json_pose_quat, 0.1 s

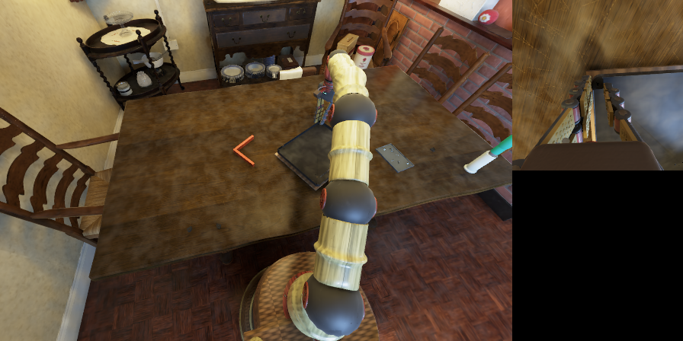R 756 -318 827, -9 3 -100, -89 -45 7, 18. Base. Camera 51 171 1525, 56 -13 -82, -22 -97 0
{"arm": {"position": [0.756, -0.318, 0.827], "rotation": [0.011, 0.851, -0.523, -0.045], "gripper": 0.018}, "base": [0.000, 0.000, 0.000]}

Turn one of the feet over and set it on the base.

{"arm": {"position": [0.755, -0.317, 0.826], "gripper": 0.008}}
